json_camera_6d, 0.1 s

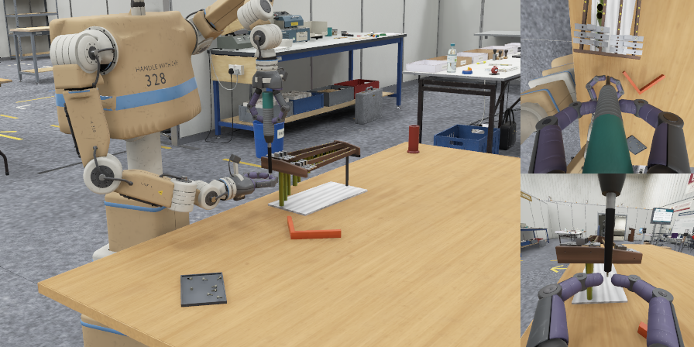R 30 7 1883, 75 -21 62, 66 19 -73, 10, tips 0 -13 130, 0 13 130. L 22 -137 1840, 2 96 27, 81 14 -56, 24, tips 0 22 130, 0 -19 130. Base. Camera 640, -3 -96 -27
{"right": {"position": [0.030, 0.007, 1.883], "rotation": [-0.035, -0.960, -0.276, 0.657, 0.187, -0.731], "gripper": 0.010, "thumb": [0.000, -0.013, 0.130], "index": [0.000, 0.013, 0.130]}, "left": {"position": [0.022, -0.137, 1.840], "rotation": [0.580, -0.237, 0.780, 0.815, 0.140, -0.563], "gripper": 0.024, "thumb": [0.000, 0.022, 0.130], "index": [0.000, -0.019, 0.130]}, "base": [0.000, 0.000, 0.000]}

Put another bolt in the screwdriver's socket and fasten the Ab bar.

{"right": {"position": [0.030, 0.007, 1.883], "rotation": [-0.035, -0.961, -0.276, 0.657, 0.186, -0.731], "gripper": 0.010, "thumb": [0.000, -0.014, 0.131], "index": [0.000, 0.013, 0.131]}, "left": {"position": [0.021, -0.145, 1.838], "rotation": [0.579, -0.237, 0.780, 0.815, 0.140, -0.563], "gripper": 0.009, "thumb": [0.000, 0.008, 0.123], "index": [0.000, 0.002, 0.118]}, "base": [0.000, 0.000, 0.000]}
